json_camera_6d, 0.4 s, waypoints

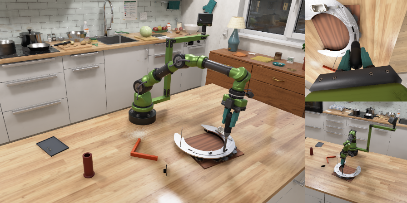R 342 95 1124, -15 93 32, 61 34 -71, 31. Camera 747, 3 -91 -42
{"arm": {"position": [0.342, 0.095, 1.124], "rotation": [0.774, -0.090, 0.626, 0.615, 0.343, -0.710], "gripper": 0.031}}

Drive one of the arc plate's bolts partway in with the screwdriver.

{"arm": {"position": [0.340, 0.094, 1.122], "rotation": [0.769, -0.098, 0.631, 0.621, 0.347, -0.703], "gripper": 0.000}}
